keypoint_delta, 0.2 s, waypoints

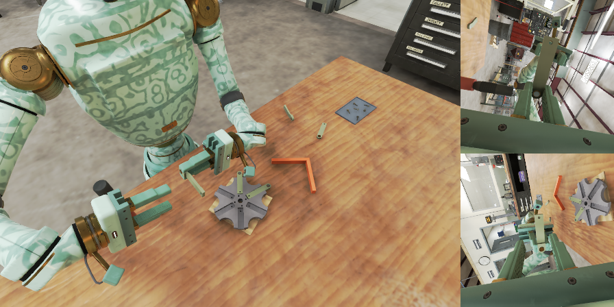R -166 428 225, 74 30 60, -19 95 -24, 40. L -137 453 310, -77 -15 -62, 17 -99 3, 17. Base. Camera 712, -6 79 62, 100 7 0

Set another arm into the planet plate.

R474504481490528508494521484 L505499502498567489506533500 B500500500
